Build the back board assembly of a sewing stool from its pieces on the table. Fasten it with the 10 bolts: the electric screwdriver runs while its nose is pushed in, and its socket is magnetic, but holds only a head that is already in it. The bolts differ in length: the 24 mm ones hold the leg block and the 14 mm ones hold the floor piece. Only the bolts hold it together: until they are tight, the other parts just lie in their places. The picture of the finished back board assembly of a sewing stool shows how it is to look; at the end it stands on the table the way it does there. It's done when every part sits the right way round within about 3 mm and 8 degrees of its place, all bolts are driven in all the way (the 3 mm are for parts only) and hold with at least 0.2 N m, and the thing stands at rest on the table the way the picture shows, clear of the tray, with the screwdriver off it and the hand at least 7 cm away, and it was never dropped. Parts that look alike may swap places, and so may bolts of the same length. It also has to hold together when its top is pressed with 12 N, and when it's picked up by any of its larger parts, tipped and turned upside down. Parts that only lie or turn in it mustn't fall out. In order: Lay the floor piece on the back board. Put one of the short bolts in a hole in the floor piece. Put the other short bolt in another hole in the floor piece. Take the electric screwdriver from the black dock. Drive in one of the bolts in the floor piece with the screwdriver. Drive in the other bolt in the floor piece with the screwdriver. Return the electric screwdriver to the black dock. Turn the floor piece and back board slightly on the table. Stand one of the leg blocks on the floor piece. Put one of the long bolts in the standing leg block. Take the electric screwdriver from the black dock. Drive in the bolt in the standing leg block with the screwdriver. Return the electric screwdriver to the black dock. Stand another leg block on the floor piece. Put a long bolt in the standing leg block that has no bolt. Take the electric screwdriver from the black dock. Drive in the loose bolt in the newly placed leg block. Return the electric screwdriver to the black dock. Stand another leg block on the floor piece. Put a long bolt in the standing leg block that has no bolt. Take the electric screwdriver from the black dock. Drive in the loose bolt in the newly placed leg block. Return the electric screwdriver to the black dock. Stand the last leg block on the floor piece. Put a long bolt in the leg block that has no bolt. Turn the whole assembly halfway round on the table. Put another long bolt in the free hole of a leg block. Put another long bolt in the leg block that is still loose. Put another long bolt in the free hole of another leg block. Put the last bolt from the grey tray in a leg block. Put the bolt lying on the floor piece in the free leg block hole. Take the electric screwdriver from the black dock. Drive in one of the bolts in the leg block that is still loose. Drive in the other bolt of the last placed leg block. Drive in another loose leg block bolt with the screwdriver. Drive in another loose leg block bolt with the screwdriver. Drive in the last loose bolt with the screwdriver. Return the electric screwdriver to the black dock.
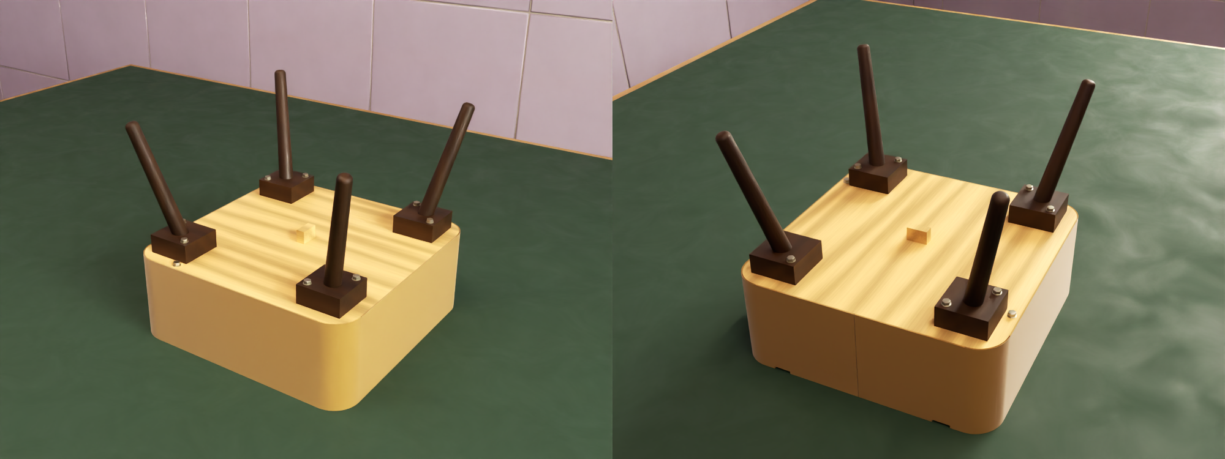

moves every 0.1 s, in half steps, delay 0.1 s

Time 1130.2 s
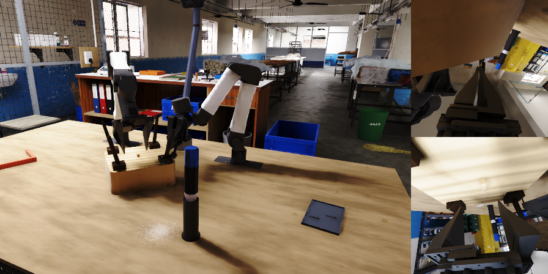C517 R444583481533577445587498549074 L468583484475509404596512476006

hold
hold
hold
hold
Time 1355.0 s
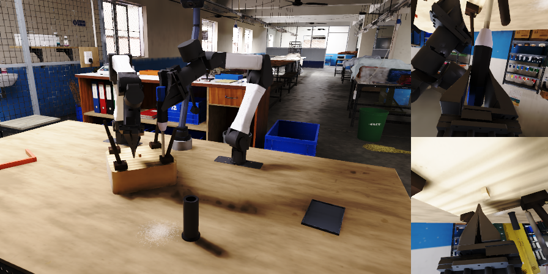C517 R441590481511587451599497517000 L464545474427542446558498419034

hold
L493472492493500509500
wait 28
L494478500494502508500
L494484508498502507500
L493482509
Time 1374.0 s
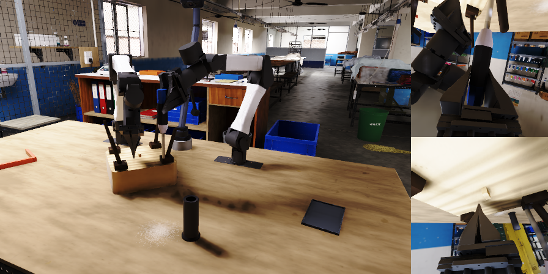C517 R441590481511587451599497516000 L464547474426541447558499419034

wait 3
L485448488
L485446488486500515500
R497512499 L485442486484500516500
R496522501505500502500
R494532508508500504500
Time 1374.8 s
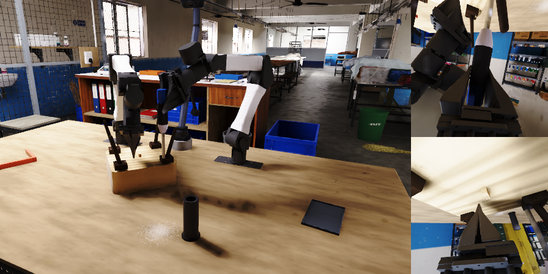C517 R441590481511587452599497516000 L464547475426541447558499419034

R489540517513500506500
R486546526517500507500 L485436486483500519500
R485556535522500509500 L485416486480500526500
R482560540525500510500 L484394484475500532500
R481562541 L480378486473500537500
L480366486470500540500
L479354484467500544500
L477344483465500546500
L474340481
L472336482
L474340481
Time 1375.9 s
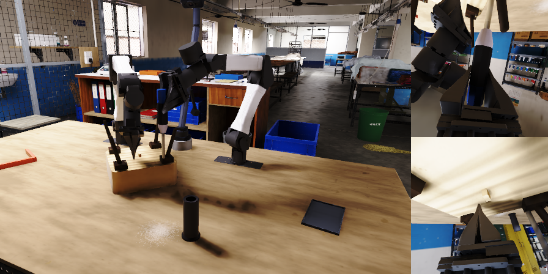C517 R441591481510587452599497517000 L463544474425539446558499419034

L480370486473500537500
L486398490
L489410493
L489414493
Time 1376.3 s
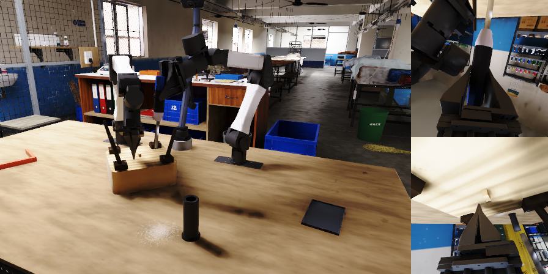C517 R441591481510587452599497517000 L462536473423531444558499419034

hold
hold
hold
hold
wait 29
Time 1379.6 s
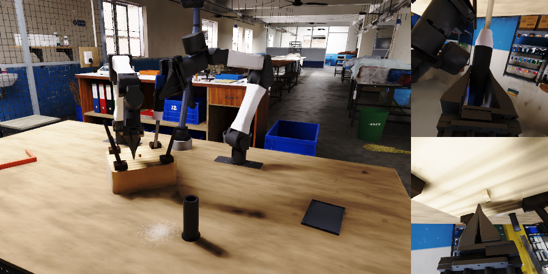C517 R441591481510587452599497517000 L462535473423530444558499419033

hold
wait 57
R481560541 L490420495483500523500
R487546541522500509500 L493424505486502520500
R492524539517500507500 L497428520489504517500
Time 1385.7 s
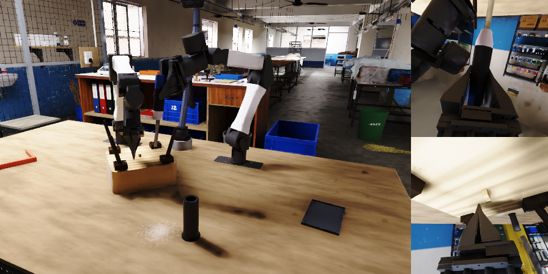C517 R441591481511587452599497517000 L462535473423530444558499419033

R495492527508500504500 L502438535492506513500
R498458518501500502500 L506444547495508510500
R500446523498500501500 L507454544494508508500
R504440530 L507462532493508509500
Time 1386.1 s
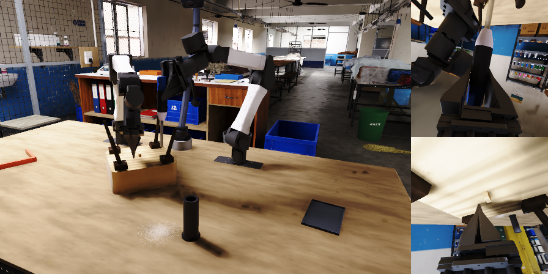C517 R441590483509589454599498517000 L463538481423539450554499416033

R508450546 L504458511
R506468559490502495500 L504454492486498522500
R502498561 L500456489
R500518547 L497458486486498520500
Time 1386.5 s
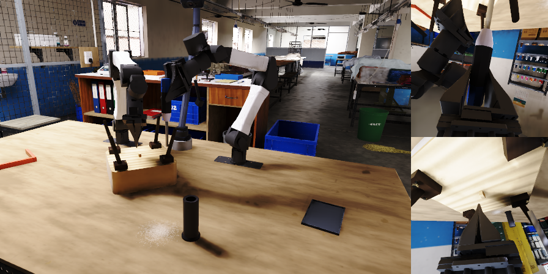C517 R442583492511587451599497517000 L466540484422541452553499415033

R497532522 L493454487
R495534504503500501500
R495524493
R499516492
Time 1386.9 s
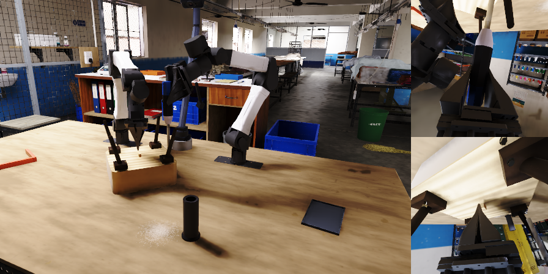C517 R442588496511587452599497517000 L467542483423542451553499415033

R498516494
hold
R496518499
hold
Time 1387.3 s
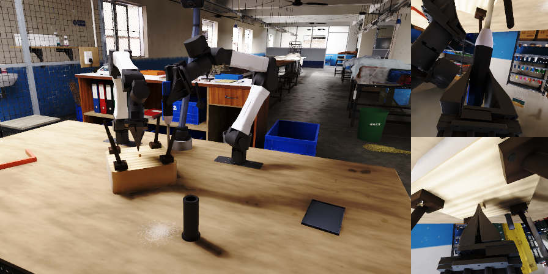C517 R442588495511586451599496517000 L467542483423542451553499415033

hold
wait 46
L488442491
L488444491487500524500
L488448491
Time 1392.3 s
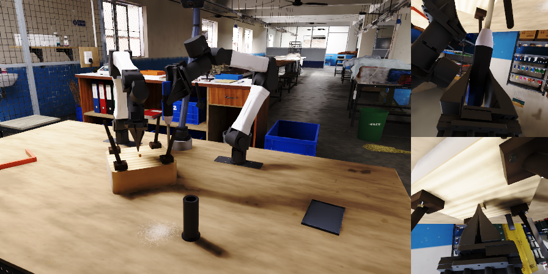C517 R442589495511586451599497517000 L467542483423542451553499415033

L488452489
L488454489488500521500
L488452489
L488450491
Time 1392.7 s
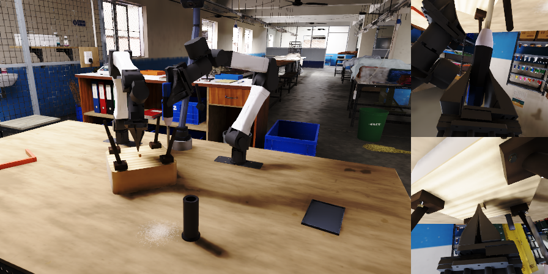C517 R442589495511586451599497517000 L467543483423541451553500415033

L488452491488500521500
L489456493490502520500
L489458493490500519500
L489458493489500517500
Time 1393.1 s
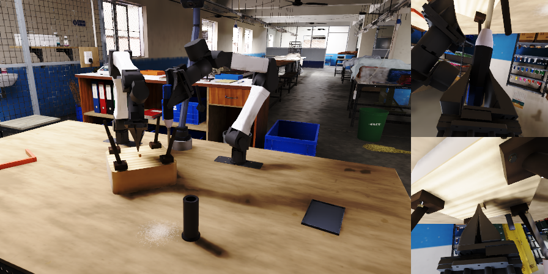C517 R442589495511586451599497517000 L467545483423542452553500415033

L489460493491500516500
hold
hold
hold
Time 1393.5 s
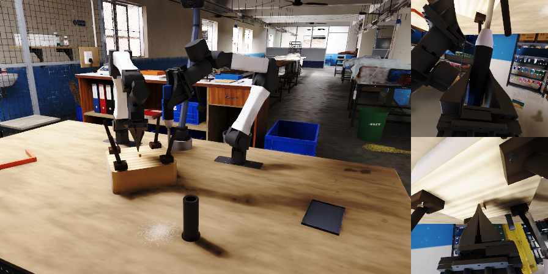C517 R442589495511586451599497517000 L467545483423542452553500415033

hold
hold
hold
hold
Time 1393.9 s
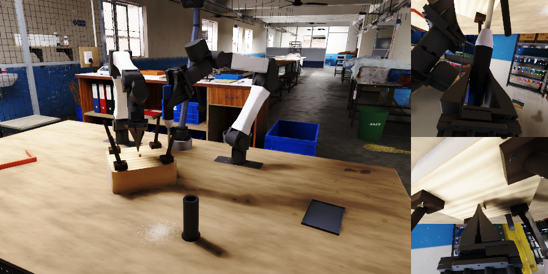C517 R442589495511586451599497517000 L467545483423542452553500415033

hold
hold
hold
hold
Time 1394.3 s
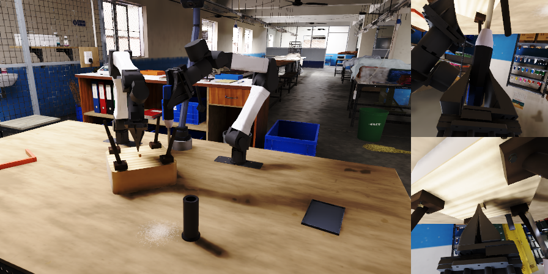C517 R442589495511586451599497517000 L467545483423542452553500415033

hold
hold
hold
hold
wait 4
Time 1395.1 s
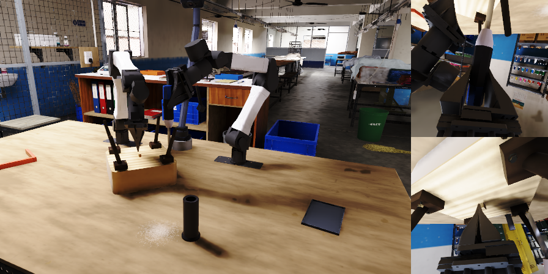C517 R442589495511586451599497517000 L467545483423542452553500415033

hold
hold
hold
hold
hold
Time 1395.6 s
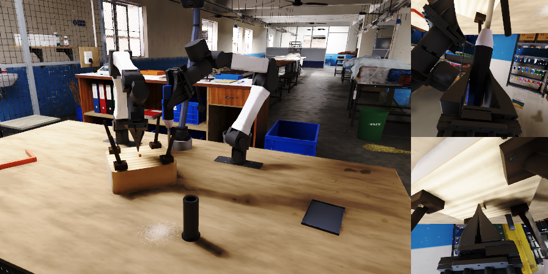C517 R442589495511586451599497517000 L467545483423542452553500415033

hold
hold
hold
hold
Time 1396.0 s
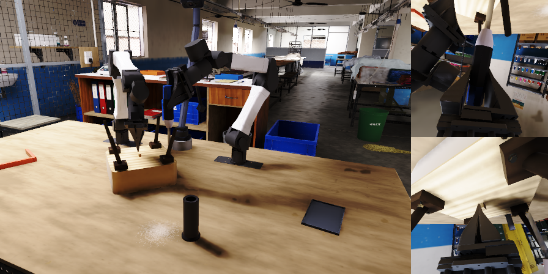C517 R442589495511586451599497517000 L467545483423542452553500415033

hold
hold
hold
hold
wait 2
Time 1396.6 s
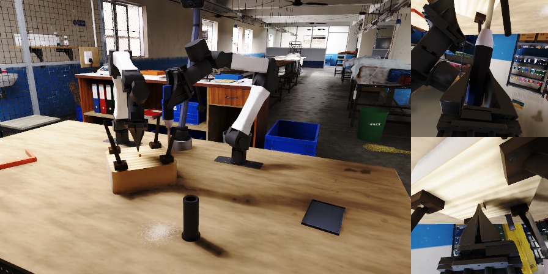C517 R442589495511587451599497517000 L467545483423542452553500415033

hold
hold
hold
hold
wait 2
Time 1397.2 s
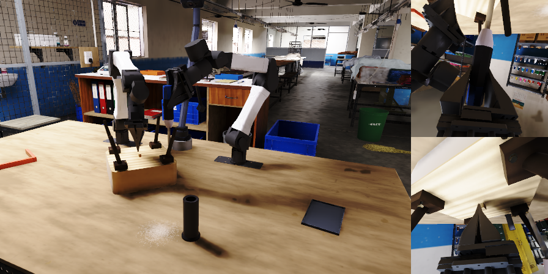C517 R442589495511587451599497517000 L467545483423542452553500415033

hold
hold
hold
hold
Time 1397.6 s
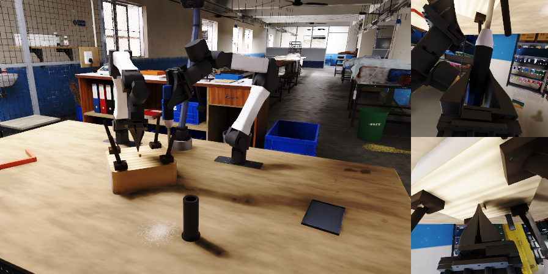C517 R442589495511587451599497517000 L467545483423542452553500415033

hold
hold
hold
hold
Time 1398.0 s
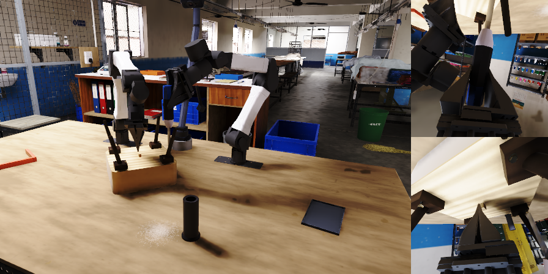C517 R442589495511587451599497517000 L467545483423542452553500415033

hold
L487466498493502515500
L484472502496502512500
L485470499
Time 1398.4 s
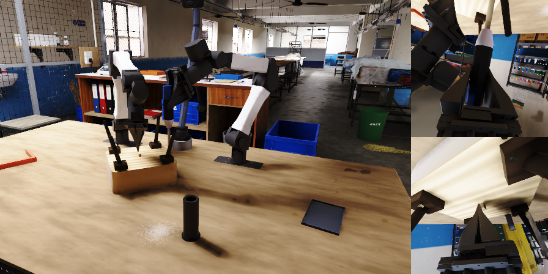C517 R442589495511587451599497517000 L467545484423542452553500415033

L482468498
L483464495492500513500
L485462493
L493466487491498510500
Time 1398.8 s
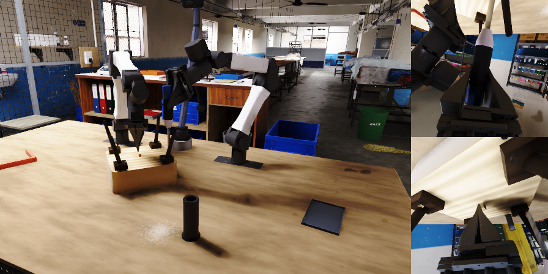C517 R442589495511587451599497517000 L467545484423542452553500415033

L502474487491498505500
L504484492494500502500
L508492499498500501500
L508494504499500503500
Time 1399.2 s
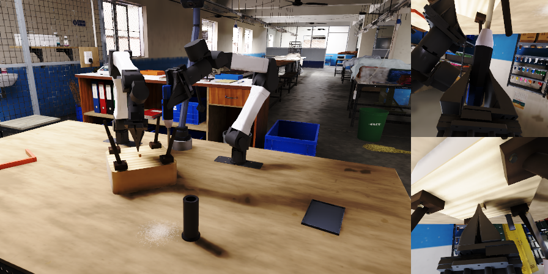C517 R442589495511587451599497517000 L467545484423543452552500415033

L505494509501500502500
L499492509499500504500
L494486506500500506500
L488476502498502511500
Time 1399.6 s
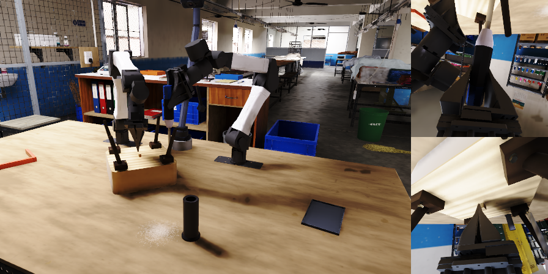C517 R442589495511587451599497517000 L467545484423543452552500415033

L484466497494500513500
L482462491492500513500
L485458486490498514500
L489460481489498512500
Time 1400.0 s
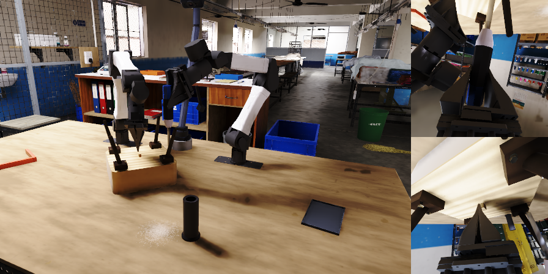C517 R442589495511587451599497517000 L467545484423542452553500415033

L493464481489498510500
L498468484490498508500
L504476488493498505500
L508484493495500504500
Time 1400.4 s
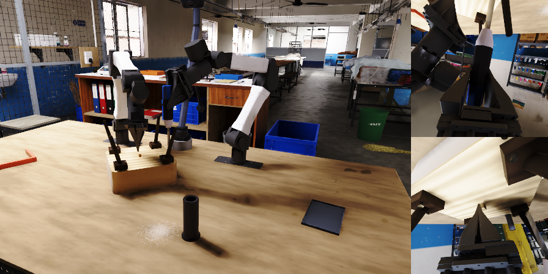C517 R442589495511587451599497517000 L467545483423542452553500415033

L510492499498500501500
L506494506498500501500
L503492509499500503500
L499488509499500504500
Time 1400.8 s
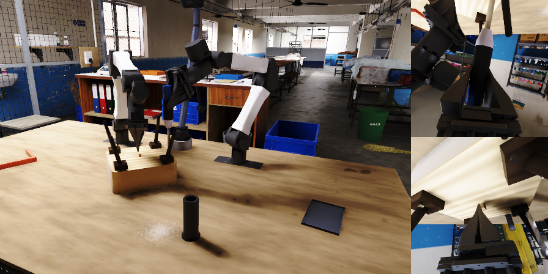C517 R442589495511587451599497517000 L467545484423543453552500415033

L494480506498500507500
L488470502495500510500
L485460495492500513500
L488458489490498514500
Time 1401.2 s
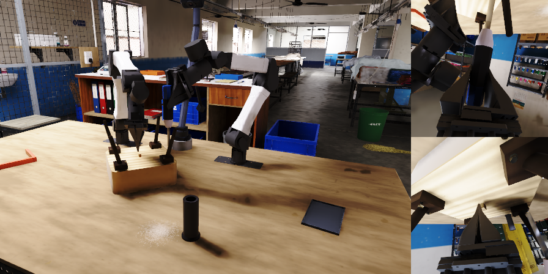C517 R442589495511587451599497517000 L467545484423542453552500415033

L491460486489498512500
L495464491491498510500
L496468495493500509500
L498470494494500508500
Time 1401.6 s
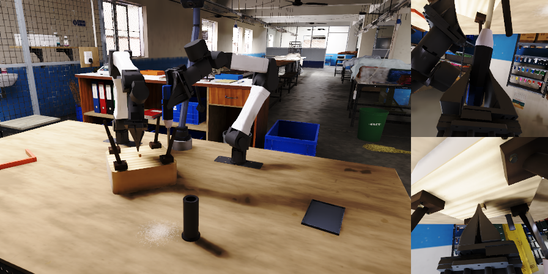C517 R442589495511587451599497516000 L467545484423542452553500415033

hold
hold
hold
hold
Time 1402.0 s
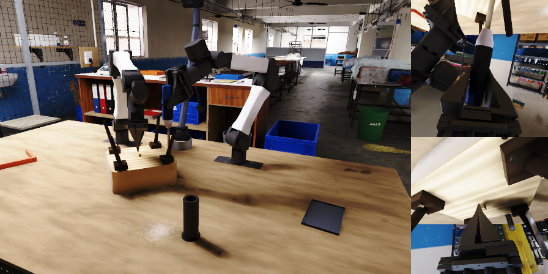C517 R442589495511587451599497516000 L467545484423542452553500415033

hold
hold
hold
hold
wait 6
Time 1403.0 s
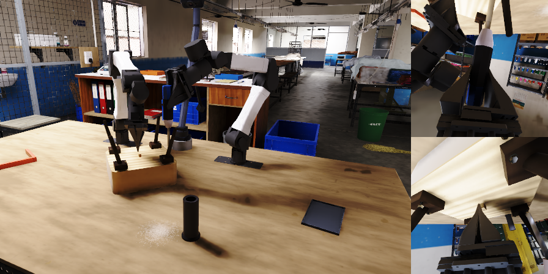C517 R442589495511587451599497516000 L467545484423543452553500415033

hold
hold
hold
hold
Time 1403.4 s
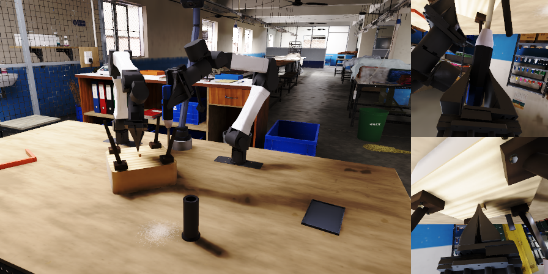C517 R442589495511587451599497516000 L467545484423543452553500415033

hold
hold
hold
hold
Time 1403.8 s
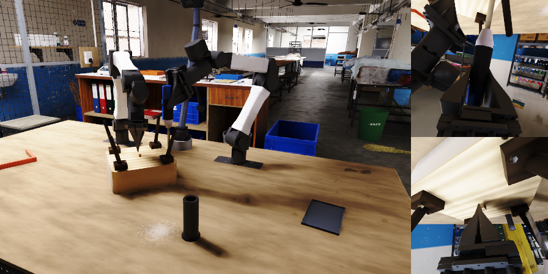C517 R442589495511587451599497516000 L467545484423543452553500415033

hold
hold
hold
hold
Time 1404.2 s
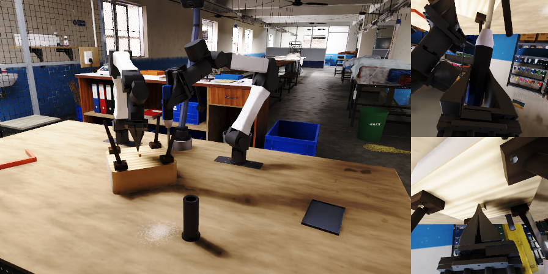C517 R442589495511587451599497516000 L467545484423543452553500415033

hold
hold
hold
hold
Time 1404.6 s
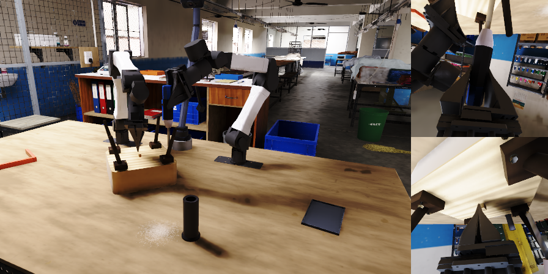C517 R442589495511587451599497516000 L467545484423543452553500415033

hold
hold
hold
hold
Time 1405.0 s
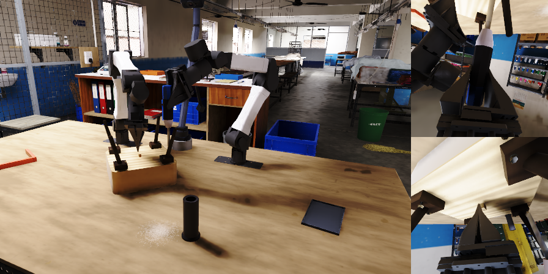C517 R442589495511587451599497516000 L467545484423543452553500415033

hold
hold
hold
hold
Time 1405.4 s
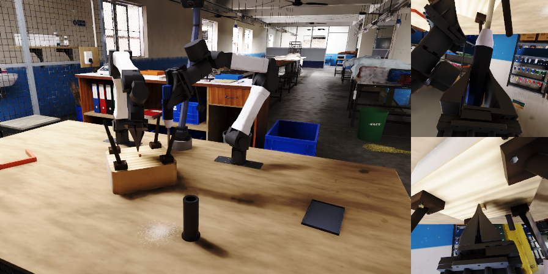C517 R442589495511587451599497516000 L467545484423543452553500415033

hold
hold
hold
hold
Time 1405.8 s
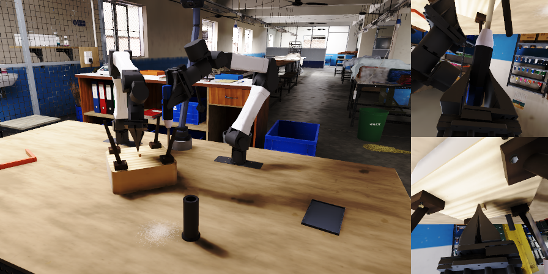C517 R442589495511587451599497516000 L467545484423543452553500415033

hold
hold
hold
hold
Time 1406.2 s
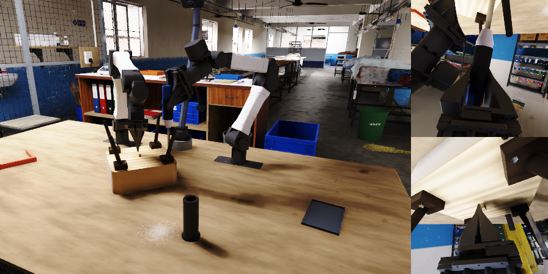C517 R442589495511587451599497516000 L467545484423543452553500415033

hold
L494468496
L489466500493502511500
L485462501492502513500
